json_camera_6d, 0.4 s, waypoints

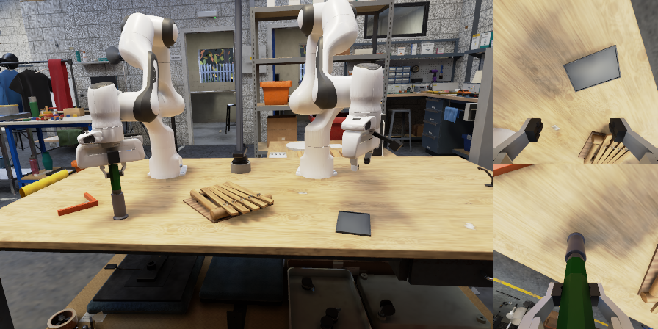R -433 29 1015, 3 97 26, 86 -16 48, 29. L 347 -5 941, 3 96 27, -65 23 -72, 80. Camera 436, -4 -96 -26
{"right": {"position": [-0.433, 0.029, 1.015], "rotation": [-0.506, -0.206, 0.837, 0.862, -0.156, 0.483], "gripper": 0.029}, "left": {"position": [0.347, -0.005, 0.941], "rotation": [0.756, 0.153, -0.636, -0.654, 0.227, -0.722], "gripper": 0.080}}

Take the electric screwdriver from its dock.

{"right": {"position": [-0.432, 0.025, 1.015], "rotation": [-0.507, -0.205, 0.837, 0.861, -0.157, 0.483], "gripper": 0.000}, "left": {"position": [0.347, -0.005, 0.941], "rotation": [0.756, 0.153, -0.636, -0.654, 0.227, -0.722], "gripper": 0.080}}
